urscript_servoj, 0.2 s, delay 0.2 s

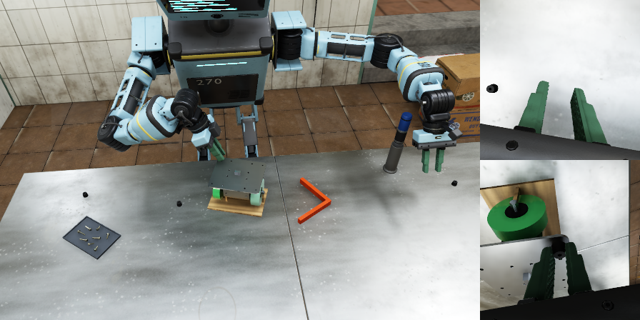R joints 91 23 -51 114 73 -98 -4, 466 -26 136, 8 43 -90, -98 18 0, 14. L joints 121 77 -91 75 -93 67 -5, 562 622 106, 37 5 -93, -5 -100 -7, 27. Torso joints 337. Base. Camera 1383 -7 948, -74 3 -67, 7 100 -3
servoj([1.5863, 0.4020, -0.8819, 1.9933, 1.2725, -1.7043, -0.0634]) # right
rq_move(222) # right
servoj([2.1192, 1.3504, -1.5917, 1.3078, -1.6150, 1.1631, -0.0947]) # left
rq_move(192) # left
set_torso([0.337])
set_base([0.000, 0.000, 0.0000])

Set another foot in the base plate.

rq_move(254) # right
servoj([1.9981, 1.3386, -1.5769, 1.0336, -1.5331, 1.0212, -0.0751]) # left
set_base([0.000, 0.000, 0.0001])
